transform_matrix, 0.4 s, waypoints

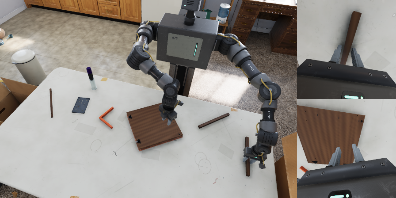R 522 8 157, 0 0 -100, 55 84 0, 36. L 560 547 16, 0 0 -100, 1 -100 0, 32. Base. Camera 1205 92 1166, -62 -19 -76, -30 95 1
right matrix: -0.838 0.546 -0.002 0.522 0.546 0.838 0.000 0.008 0.002 -0.001 -1.000 0.157; gripper: 0.036
left matrix: 1.000 0.007 -0.004 0.560 0.007 -1.000 -0.005 0.547 -0.004 0.005 -1.000 0.016; gripper: 0.032
base: 0.000 0.000 0.000

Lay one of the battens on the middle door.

right matrix: -0.838 0.546 -0.002 0.522 0.546 0.838 0.001 0.008 0.002 0.000 -1.000 0.157
left matrix: 1.000 0.007 -0.004 0.560 0.007 -1.000 -0.004 0.547 -0.004 0.004 -1.000 0.011
